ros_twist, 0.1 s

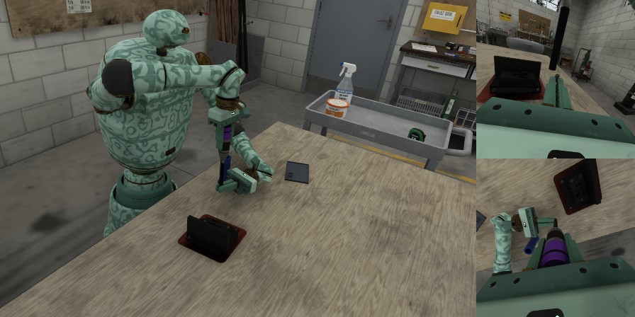R 505 -142 264, 0 0 -100, -11 -99 0, 35. L 497 -131 83, -26 -96 8, -96 26 -1, 3. Base. Camera 1030 -970 784, -43 75 -50, 84 53 9

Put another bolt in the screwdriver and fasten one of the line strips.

right_twist: {linear: {x: 0.000, y: 0.000, z: 0.000}, angular: {x: 0.00, y: 0.00, z: 0.00}}
right_gripper: {position: 0.025}
left_twist: {linear: {x: 0.000, y: -0.011, z: 0.000}, angular: {x: 0.00, y: 0.00, z: 0.00}}
left_gripper: {position: 0.000}
cmd_vel: {linear: {x: 0.000, y: 0.000}, angular: {z: 0.00}}
